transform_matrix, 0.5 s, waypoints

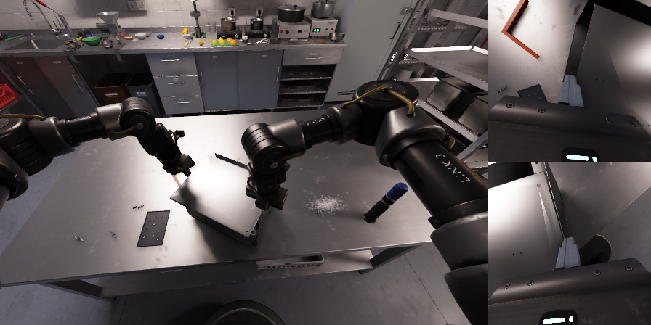R 441 -76 966, 15 -11 -98, -47 -88 2, 0. L 575 206 968, 19 -18 -97, -45 -89 7, 0. Base. Camera 131 0 1504, 68 0 -73, -1 -100 0
right matrix: 0.870 -0.470 0.148 0.441 -0.458 -0.882 -0.107 -0.076 0.181 0.025 -0.983 0.966; gripper: 0.000
left matrix: 0.872 -0.450 0.194 0.575 -0.420 -0.890 -0.175 0.206 0.252 0.071 -0.965 0.968; gripper: 0.000
base: 0.000 0.000 0.000

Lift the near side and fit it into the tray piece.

right matrix: 0.871 -0.470 0.142 0.447 -0.463 -0.883 -0.080 -0.072 0.163 0.004 -0.987 0.970
left matrix: 0.867 -0.464 0.180 0.579 -0.431 -0.881 -0.196 0.195 0.250 0.093 -0.964 0.969
